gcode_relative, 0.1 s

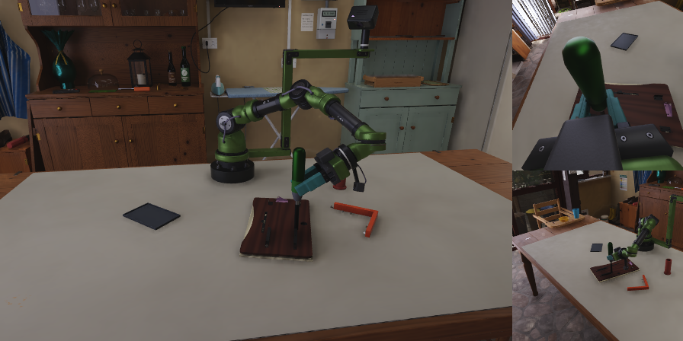R 470 135 149, 0 -86 -51, -100 0 1, 32. Camera 1257 -93 507, -92 14 -36, 15 99 0

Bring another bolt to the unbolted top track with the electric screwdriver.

G91 G1 X0.0 Y0.0 Z0.0 A0.0 B0.0 C0.0 S22.5
